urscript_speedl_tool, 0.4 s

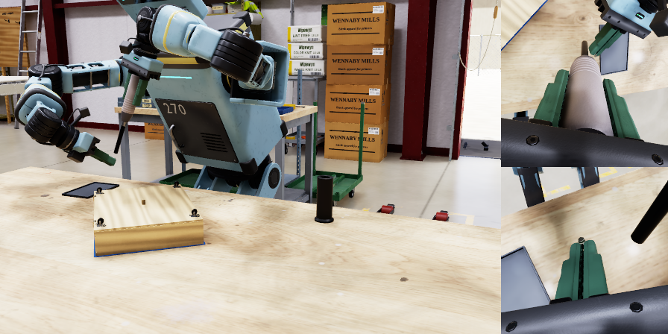R -402 301 1402, 66 57 48, 68 -20 -70, 2. L -320 121 1365, -34 94 4, -73 -29 61, 33. Base. Camera 1168, 0 22 97, 100 1 0

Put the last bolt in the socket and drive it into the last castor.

speedl(in_tool([-0.006, 0.031, -0.014, -0.27, -0.09, 0.65]), a=5) # right
rq_move(255) # right
speedl(in_tool([0.000, 0.000, 0.000, 0.00, 0.00, 0.00]), a=5) # left
rq_move(254) # left
set_base([0.000, 0.000, 0.000])
